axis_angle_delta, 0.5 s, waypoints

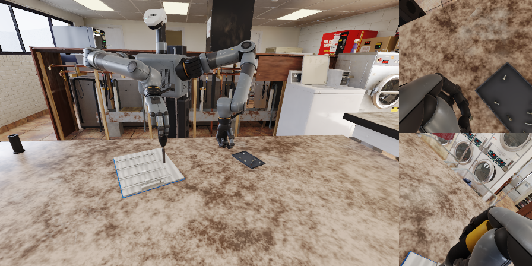R 546 224 976, 3 4 -100, 82 57 4, 27, tips 17 27 123, 26 70 125, 6 70 124, -14 42 56. L 308 475 819, 50 45 -74, 56 49 67, 0, tips 17 -38 107, 24 -50 109, 6 -44 70, -13 -41 62. Base. Camera 1150 526 1245, -90 -23 -38, -26 97 2

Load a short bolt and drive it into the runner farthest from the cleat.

right position: -3.4 -0.2 2.4; rotation: -0.42 0.67 0.61 0.1; gripper: 1.1; thumb: 0.4 3.3 -1.4; index: 0.0 -1.6 -0.5; middle: -0.1 -1.8 -0.8; ring: 0.0 0.0 0.0
left position: 2.3 -6.1 1.0; rotation: -0.46 -0.13 0.88 35.7; thumb: 0.0 -0.1 0.0; index: 0.0 0.1 -0.1; middle: 0.0 0.0 0.0; ring: 0.0 0.0 0.0
